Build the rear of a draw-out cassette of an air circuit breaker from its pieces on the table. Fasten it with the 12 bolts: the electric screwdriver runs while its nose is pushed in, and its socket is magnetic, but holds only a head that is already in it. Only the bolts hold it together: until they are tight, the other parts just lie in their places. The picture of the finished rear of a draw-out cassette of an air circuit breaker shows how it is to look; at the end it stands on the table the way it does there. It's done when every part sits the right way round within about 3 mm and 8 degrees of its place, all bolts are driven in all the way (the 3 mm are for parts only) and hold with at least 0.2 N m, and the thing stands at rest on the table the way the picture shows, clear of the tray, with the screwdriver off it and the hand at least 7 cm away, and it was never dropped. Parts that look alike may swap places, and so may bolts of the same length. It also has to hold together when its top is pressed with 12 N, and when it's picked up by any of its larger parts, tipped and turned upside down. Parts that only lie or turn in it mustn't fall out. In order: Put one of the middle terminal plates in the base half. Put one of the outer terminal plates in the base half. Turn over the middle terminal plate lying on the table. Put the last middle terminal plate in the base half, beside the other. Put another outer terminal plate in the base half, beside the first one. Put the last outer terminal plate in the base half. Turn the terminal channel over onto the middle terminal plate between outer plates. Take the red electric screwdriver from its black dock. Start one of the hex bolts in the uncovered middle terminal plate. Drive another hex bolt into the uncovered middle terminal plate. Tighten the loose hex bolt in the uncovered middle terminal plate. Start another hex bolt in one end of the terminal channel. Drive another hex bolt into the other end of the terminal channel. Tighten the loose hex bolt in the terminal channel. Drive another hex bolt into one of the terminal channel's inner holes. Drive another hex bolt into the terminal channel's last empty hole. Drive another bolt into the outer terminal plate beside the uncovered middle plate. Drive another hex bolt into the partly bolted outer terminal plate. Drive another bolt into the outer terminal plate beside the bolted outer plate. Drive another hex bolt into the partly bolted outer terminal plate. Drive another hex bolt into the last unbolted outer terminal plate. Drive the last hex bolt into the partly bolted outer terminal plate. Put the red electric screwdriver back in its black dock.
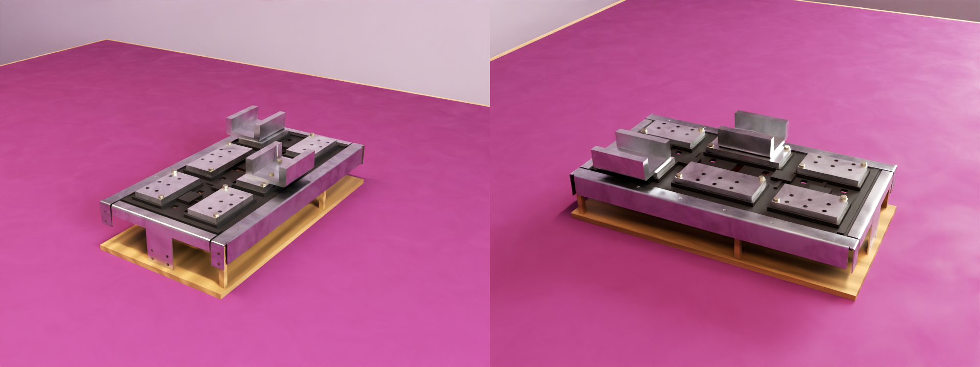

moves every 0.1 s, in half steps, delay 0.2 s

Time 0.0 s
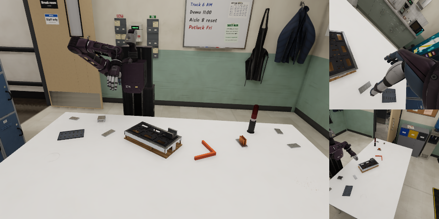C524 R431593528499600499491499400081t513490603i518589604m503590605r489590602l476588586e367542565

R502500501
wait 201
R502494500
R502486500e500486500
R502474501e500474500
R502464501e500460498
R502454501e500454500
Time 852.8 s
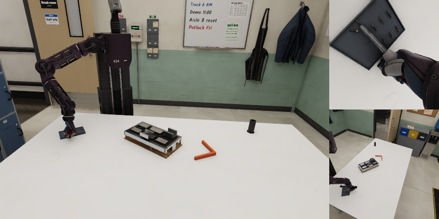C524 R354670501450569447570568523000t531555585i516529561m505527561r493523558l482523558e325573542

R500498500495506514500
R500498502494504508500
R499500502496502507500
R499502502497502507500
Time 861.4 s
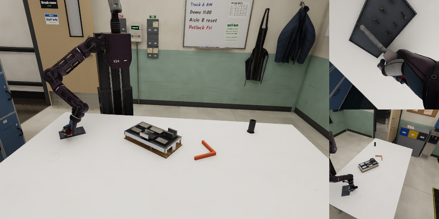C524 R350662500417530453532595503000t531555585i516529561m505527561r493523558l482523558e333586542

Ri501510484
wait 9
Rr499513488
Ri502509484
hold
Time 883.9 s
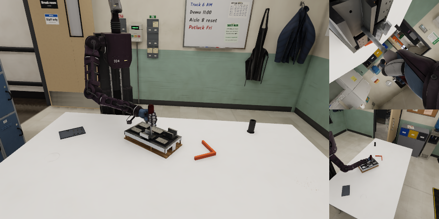C524 R489630482543506410588518544000t530555586i516529561m505527561r493523558l482523557e391609540

R500508502
hold
hold
R499508502
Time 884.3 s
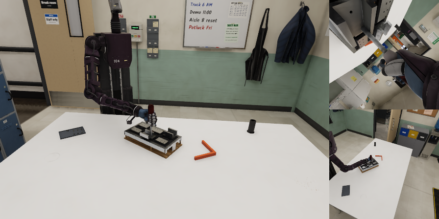C524 R489630482543506410588518544000t530555586i516529561m505527561r493523558l482523557e391609540

hold
hold
hold
hold
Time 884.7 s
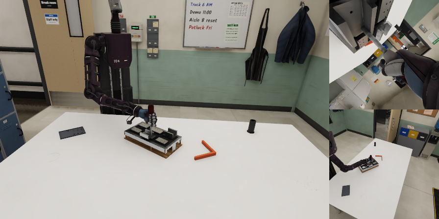C524 R489630482543506410588518544000t530555586i516529561m505527561r493523558l482523557e391609540

R499510502
Ri502509483m500509487
R498508500
hold
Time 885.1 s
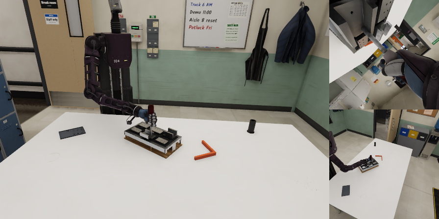C524 R489630482544506410588518544000t530555586i516529561m505528561r493523558l482523557e391609540

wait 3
R500510502
hold
Rm500509486
Re497498497
R499506502
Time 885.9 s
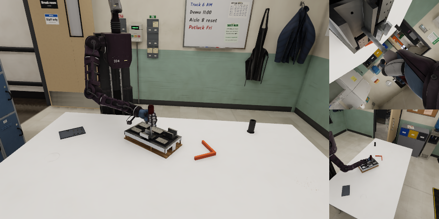C524 R489630482543506410588518544000t530555586i516529561m505528561r493523558l482523557e392609540

hold
R499504502
R499500502
R500498502r498512488
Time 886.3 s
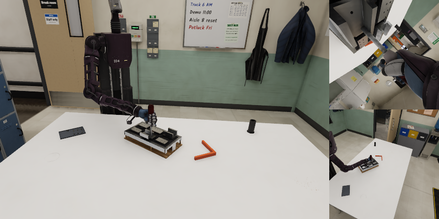C524 R489630482543506410588518544000t530555586i516529561m505528561r493523558l482523557e391608539

R500496500
R500492500t498503498e496496493
R500484500
R500476500
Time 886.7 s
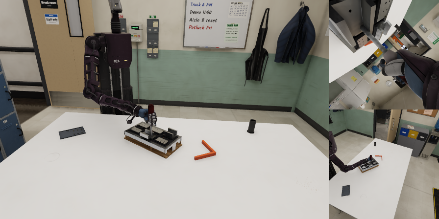C524 R489629482543506410588518544000t530555586i516529561m505528561r493523558l482523557e391608539

R500476500
R500484502r498513489
hold
hold
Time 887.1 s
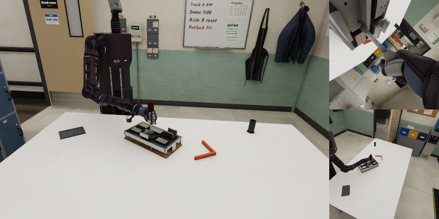C524 R488626481543505410588518543000t530555585i516529561m505528561r493523558l482523557e389607537

Rt499503498
hold
hold
hold
hold
hold
hold
hold
Rm499509486r499513489
hold
hold
hold
hold
Rt498503499
Rm500509486
hold
hold
hold
hold
Rr498513488
Rt497504498
hold
hold
hold
hold
Rr498513489
hold
Ri501509483m500509485
hold
hold
hold
hold
Ri502509483
hold
hold
hold
hold
Rt498504497
hold
Rm500509486
hold
hold
hold
hold
hold
Rt498503499
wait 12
Rt499504498
hold
hold
hold
hold
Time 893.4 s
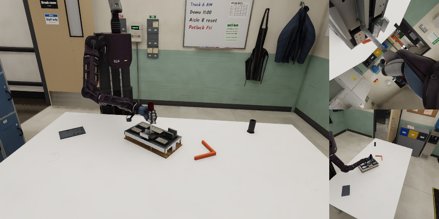C524 R488625481543505410588518543000t530555586i516529561m505527561r493523558l482523557e389607537

Rm499509486
hold
hold
hold
Rm500509486
Rt498504497
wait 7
Rt498503499
hold
hold
hold
hold
Rt497504498
hold
hold
hold
hold
Rm500509486
hold
hold
hold
hold
hold
Re499496494
Re497490486
Re495484479
Re494482475
Re493480471
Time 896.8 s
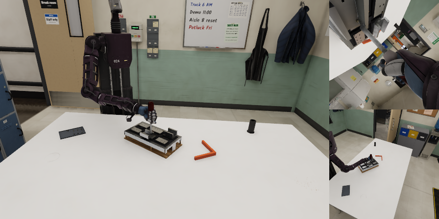C524 R488625481543505410588518543000t530555586i516529561m505527561r493523558l482523557e389606536

Re495476468
R501496504e494472466
R501486504e495472468
R497478503t498503498e491474471
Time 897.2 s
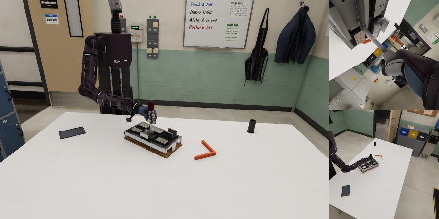C524 R488625481543505410588518543000t530555586i516529561m505527561r493523558l482523557e388603531

R489476498500502502500
R478480495500504502500
R464486488499506504500
R449494483499510506500
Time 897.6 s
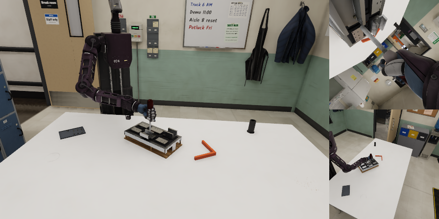C524 R487622481542505410589519542000t530555585i516529561m505527561r493523558l482523557e385598526

R431498477498514509500e449478485
R418498476496514511500
R409498470497516513500
R408496468497518513500
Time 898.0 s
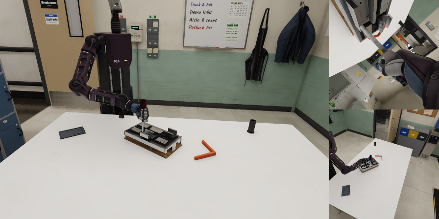C524 R475621477535506407590523536000t530555585i516529561m505527561r493523558l482523557e378595523

R407494471495516514500
R403488474495514514500
R400484478495514514500
R402484484493514514500
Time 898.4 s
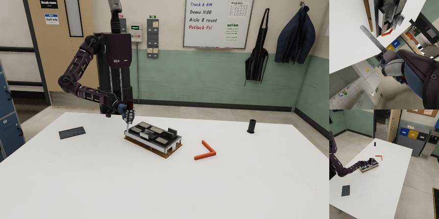C524 R456620470524505403591533525000t530555585i516529561m505527561r493523558l482523557e364589522

R401484489494514516500t499504498
R403484490494512516500
R403484490492512516500e437454513
R404484492492510518500
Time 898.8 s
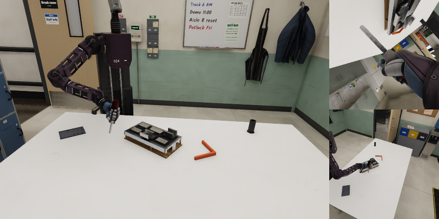C524 R435617466515503401589543515000t531555585i516529561m505527561r493523558l482523557e350582523

R404486492492508518500
R400488493490508519500
R396492496491508521500
R393494499491506521500
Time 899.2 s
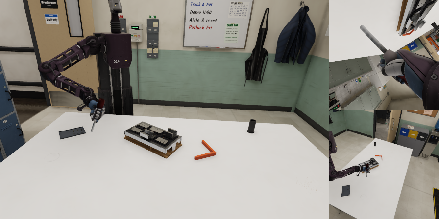C524 R415615464509498400584554506000t531555586i516529561m505527561r493523558l482523557e338573527

R396498502489504523500
R398498502490502525500
R401498497488502528500
R402494493488498528500t498504498
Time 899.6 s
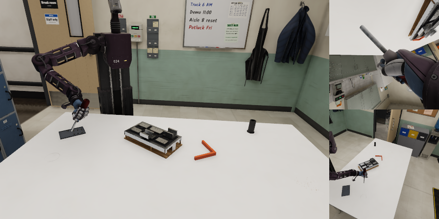C524 R393614463506491401575567499000t531555586i516529561m505527561r493523558l482523557e328564533

R406486492488496529500
R407476491487494532500
R418468493487490532500
R431462494489486531500m500509487
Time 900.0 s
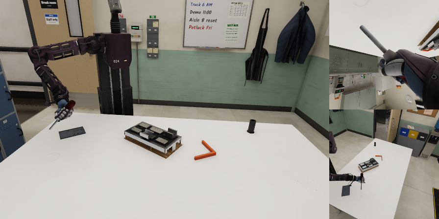C524 R373613461511484402560580493000t531555586i516529561m505527561r493523558l482523557e321554538

R444454497489484533500t497504497
R456452498491484533500
R473458500494484528500
R486470501499486523500i502509482
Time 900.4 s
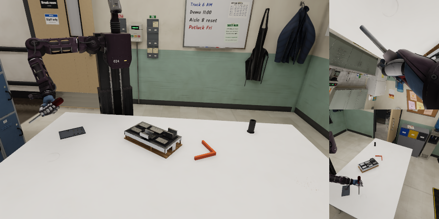C524 R359605460525479405541591491000t531555585i516529561m505528561r493523558l482523557e318544543

R498488509506488515500
R507506519512492509500
R518528533521496503500t498503499
R527542543529498499500r499513488
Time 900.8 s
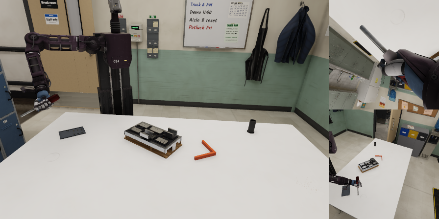C524 R356601461536484408529596494000t530555585i516529561m505528561r493523558l482523557e316537546

R533552552536500498500
R536556555538504497500
R535556560540506497500i502509483
R531556562539506499500
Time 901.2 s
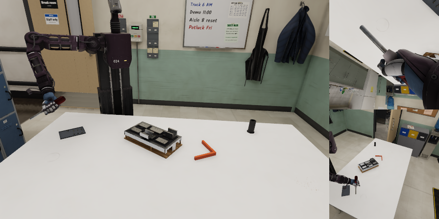C524 R361611470537503407529595514000t531555586i516529561m505528561r493523558l482523557e316536546

R526558566539508501500
R525564570538510503500
R522564567534510504500
R521566563532512505500m499509486r498513489e506536484
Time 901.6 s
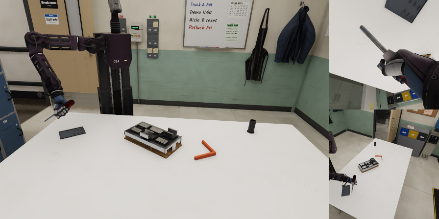C524 R366623483532527409531588537000t531555586i516529561m505528561r493523558l482523557e319536542

R520568559530512505500
R515570554527514508500
R511572555525514509500e476612563
R510576559525516510500
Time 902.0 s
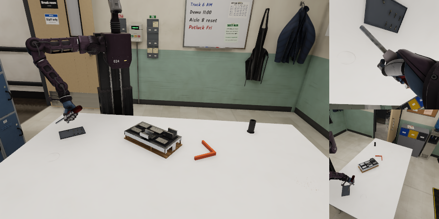C524 R370638495523546414532580551000t531555586i516529561m504528561r493523558l482523557e320543539

R515576556523514509500
R509574555521514509500
R505564546516512508500m500509486
R504550534512510507500
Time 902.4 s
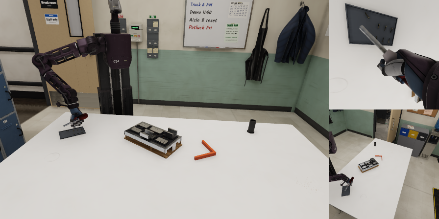C524 R371654507510560421533573560000t531555586i516529561m504528561r493523558l482523557e317566551

R505536521507506504500r498513489
R503528512
R503516503
hold
